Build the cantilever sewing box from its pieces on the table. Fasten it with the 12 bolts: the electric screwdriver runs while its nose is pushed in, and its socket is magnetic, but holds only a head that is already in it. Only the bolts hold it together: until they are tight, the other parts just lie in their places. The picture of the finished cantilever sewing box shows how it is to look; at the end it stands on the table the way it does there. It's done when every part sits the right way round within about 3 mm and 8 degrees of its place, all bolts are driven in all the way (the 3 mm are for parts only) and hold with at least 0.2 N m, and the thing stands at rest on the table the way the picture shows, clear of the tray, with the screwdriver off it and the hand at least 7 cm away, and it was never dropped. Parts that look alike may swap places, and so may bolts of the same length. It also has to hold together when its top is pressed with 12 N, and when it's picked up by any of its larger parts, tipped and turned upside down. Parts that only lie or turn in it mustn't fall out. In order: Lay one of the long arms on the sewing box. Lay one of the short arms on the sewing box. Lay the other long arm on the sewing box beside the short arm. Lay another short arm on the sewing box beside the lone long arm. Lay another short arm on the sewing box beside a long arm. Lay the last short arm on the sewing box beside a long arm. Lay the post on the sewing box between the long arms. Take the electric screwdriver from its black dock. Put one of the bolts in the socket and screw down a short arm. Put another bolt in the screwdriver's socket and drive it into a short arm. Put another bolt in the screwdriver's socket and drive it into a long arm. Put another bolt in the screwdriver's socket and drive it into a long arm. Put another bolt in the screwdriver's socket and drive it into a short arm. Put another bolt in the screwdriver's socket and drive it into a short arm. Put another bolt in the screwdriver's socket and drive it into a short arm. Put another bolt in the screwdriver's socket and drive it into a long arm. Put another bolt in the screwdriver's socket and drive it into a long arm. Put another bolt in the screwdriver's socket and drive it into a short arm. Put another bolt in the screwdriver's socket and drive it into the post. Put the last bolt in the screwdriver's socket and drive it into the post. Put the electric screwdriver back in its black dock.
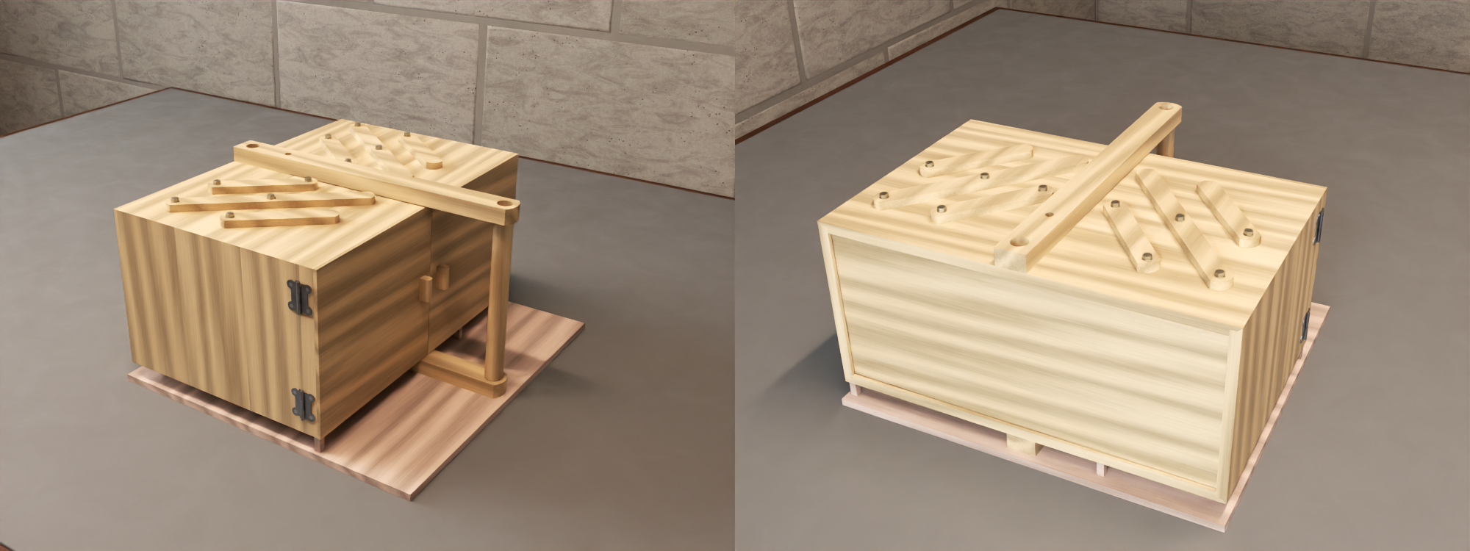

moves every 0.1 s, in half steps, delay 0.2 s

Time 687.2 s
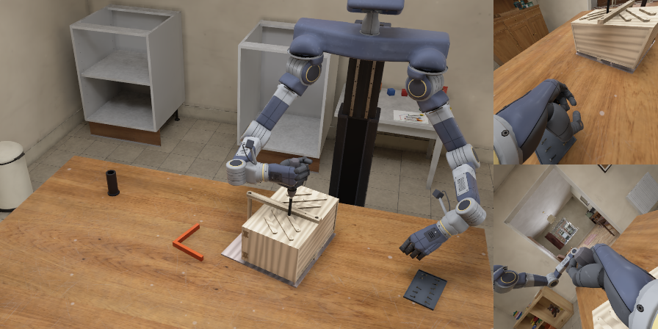C532 R556722602587497549548489413000t535563603i520537568m506536568r491533564l478531561e513738674 L638787576479591537587500549004t517467606i518439608m506457574r490459566l479461559e694740641

Rr499510488
hold
hold
hold
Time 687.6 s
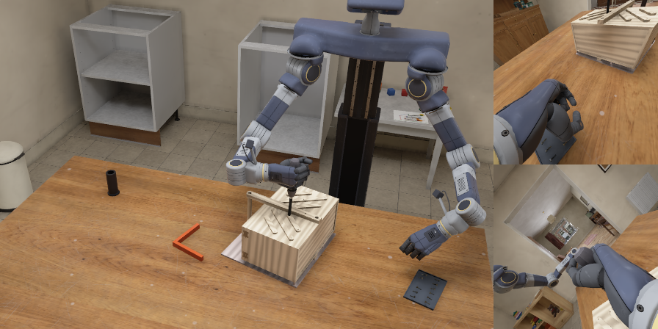C532 R556722602587497549548489413000t535563603i520537568m506536568r491533564l478531561e513738674 L638787576479591537587500549004t517467606i518439608m506457574r490459566l479461559e694740641

hold
hold
hold
Rm499508492
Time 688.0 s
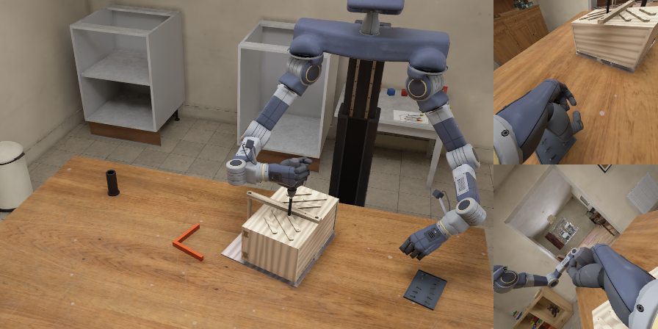C532 R556722602587497549548489413000t535563603i520537568m506536568r491533563l478531561e513738674 L638787576479591537587500549004t517467606i518439608m506457574r490459566l479461559e694740641

hold
hold
Rr498510489
hold
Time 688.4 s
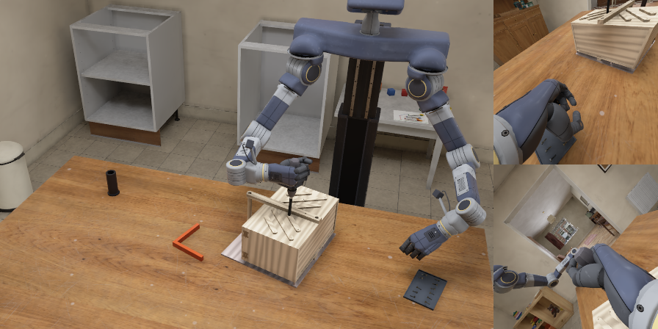C532 R556722602587497549548489413000t535563603i520537568m505536568r491533564l478531561e513738674 L638787576479591537587500549004t517467606i518439608m506457574r490459566l479461559e694740641

Rm500508491
hold
hold
hold
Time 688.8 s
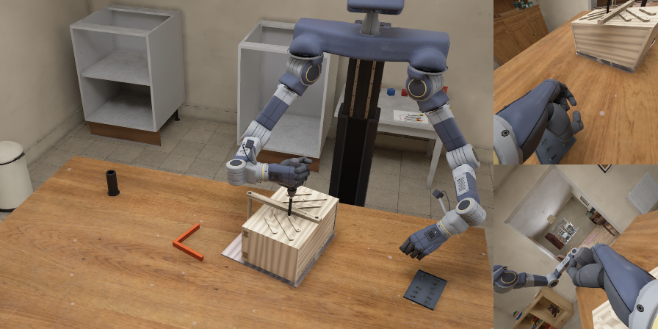C532 R556722602587497549548489413000t535563603i520537568m505536568r490533564l478531561e513738674 L638787576479591537587500549004t517467606i518439608m506457574r490459566l479461559e694740641

Rr499510489
hold
hold
hold
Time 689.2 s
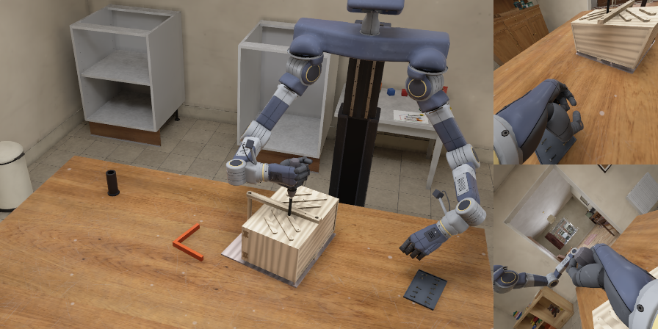C532 R556722602587497549548489413000t535563603i520537568m505536568r491533564l478531561e513738674 L638787576479591537587500549004t517467606i518439608m506457574r490459566l479461559e694740641

hold
hold
hold
hold
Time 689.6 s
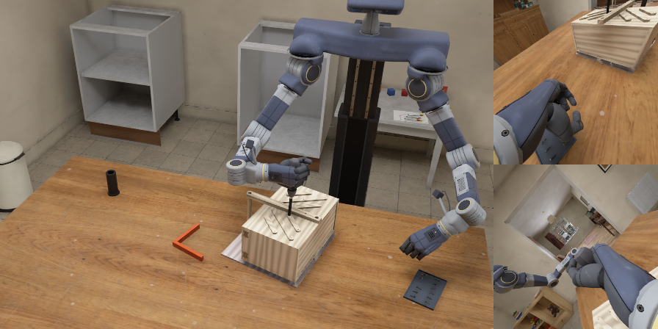C532 R556722602587497549548489413000t535563603i520537568m505536568r491533564l478531561e513738674 L638787576479591537587500549004t517467606i518439608m506457574r490459566l479461559e694740641

hold
R498504501
R498500501
R498496501
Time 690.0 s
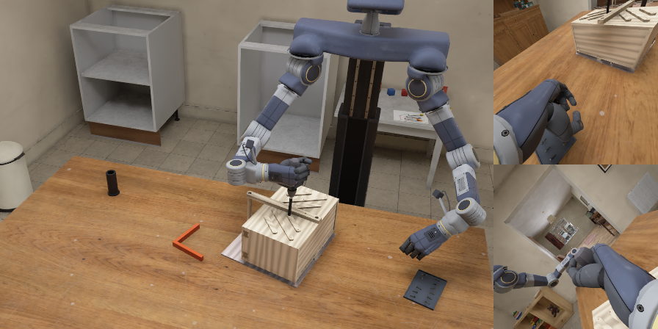C532 R556722602587497549548489413000t535563603i520537568m505536568r491533564l478531561e513738674 L638787576479591537587500549004t517467606i518439608m506457574r490459566l479461559e694740641

R497492499
R497490499
R497486499
R497478502i501508491
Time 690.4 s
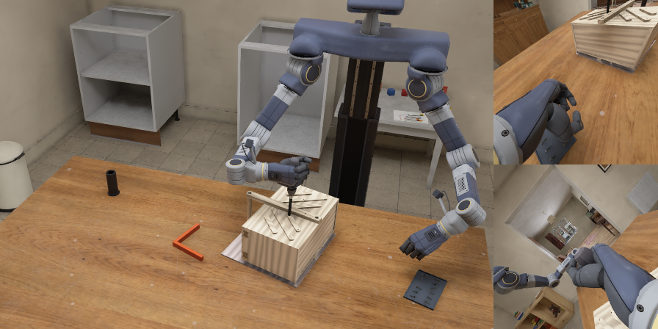C532 R555721601587496549548490413000t535563603i520537568m505536568r491533564l478531561e513738674 L638787576480591537587500549004t517467606i518439608m506457574r490459566l479461559e694740641

R500472504497498502500l500511487
R502472508496498505500
R507472512493494508500
R512476514492490514500r500510489e481480488
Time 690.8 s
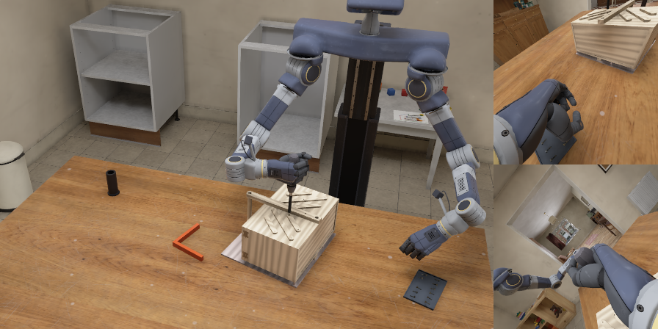C532 R555716602587496550549490414000t535563603i520537568m505536568r491533564l478531561e512737673 L638787576480591537587500549004t517467606i518439608m506457574r490459566l479461559e694740641

R518486519486484520500
R522498526481480527500
R528512532479476531500m500507491r499510489l499510486
R532522535474474531500
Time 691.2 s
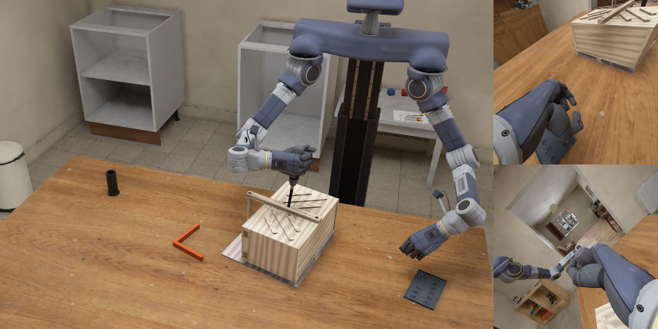C532 R559714606580514559560490421000t535563603i520538568m505536568r491533564l478531561e509733670 L638787576480591537587500549004t517467606i518439608m506457574r490459566l479461559e694740641

R533528536471472530500
R533534536471472530500e494484485
R533538536469472527500
R534542538468470525500
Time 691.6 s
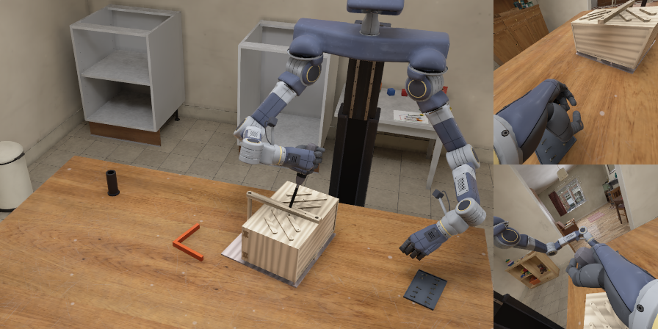C532 R565722614560543568577491437000t535563603i520538568m505536568r491533564l478531561e507730667 L638787576480591537587500549004t517467606i518439608m506457574r490459566l479461559e694740642

R535544540469468523500
R536546542467468519500
R536548542468468516500e506504499
R537550543467466515500
